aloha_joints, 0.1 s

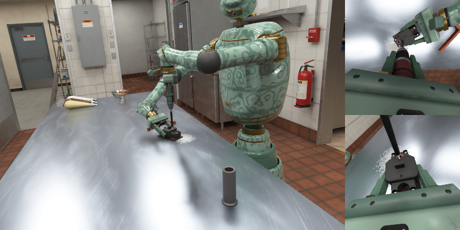R joints 72 17 -98 48 -57 84 -137, 486 -25 25, -41 78 -48, 89 46 0, 65. L joints 95 12 -84 91 124 -117 -79, 475 0 207, 1 0 -100, -29 -96 0, 34. Torso joints 292. Base. Camera 804 1164 480, -27 -92 -28, -95 30 -8
[1.651, 0.204, -1.459, 1.587, 2.171, -2.043, -1.377, 0.30, 1.255, 0.299, -1.702, 0.832, -1.002, 1.466, -2.395, 0.59, 0.292, 0.000, 0.000, 0.000]

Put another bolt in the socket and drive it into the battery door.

[1.653, 0.202, -1.463, 1.594, 2.173, -2.043, -1.367, 0.21, 1.254, 0.299, -1.703, 0.832, -1.002, 1.466, -2.394, 0.50, 0.292, 0.000, 0.000, 0.000]
